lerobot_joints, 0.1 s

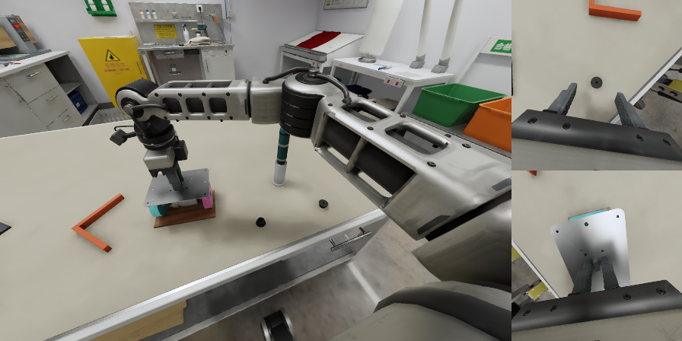R joints 94 0 -94 67 -84 88 -16, 483 50 111, 0 0 -100, 99 -15 0, 19. L joints 89 102 -99 100 -66 66 -64, 348 468 68, 28 -39 -88, -81 -58 0, 70. Torso joints 309. Base. Head -21 42. Camera 118 -30 430, 70 -26 -67, -35 -94 0
{"right_j1.pos": 94.4, "right_j2.pos": 0.5, "right_j3.pos": -93.6, "right_j4.pos": 66.6, "right_j5.pos": -84.4, "right_j6.pos": 88.4, "right_j7.pos": -15.6, "right_grip.pos": 17, "left_j1.pos": 89.2, "left_j2.pos": 102.0, "left_j3.pos": -99.0, "left_j4.pos": 99.6, "left_j5.pos": -65.8, "left_j6.pos": 66.2, "left_j7.pos": -64.2, "left_grip.pos": 64, "t1.pos": 309.4, "forward.pos": 0.0, "left.pos": 0.0, "turn_left.pos": 0.0, "pan.pos": -20.7, "tilt.pos": 41.7}

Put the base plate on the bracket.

{"right_j1.pos": 94.6, "right_j2.pos": 0.5, "right_j3.pos": -93.5, "right_j4.pos": 66.6, "right_j5.pos": -84.3, "right_j6.pos": 88.6, "right_j7.pos": -15.6, "right_grip.pos": 29, "left_j1.pos": 89.2, "left_j2.pos": 102.0, "left_j3.pos": -99.0, "left_j4.pos": 99.7, "left_j5.pos": -65.8, "left_j6.pos": 66.2, "left_j7.pos": -64.2, "left_grip.pos": 64, "t1.pos": 309.4, "forward.pos": 0.0, "left.pos": 0.0, "turn_left.pos": 0.0, "pan.pos": -20.6, "tilt.pos": 41.7}
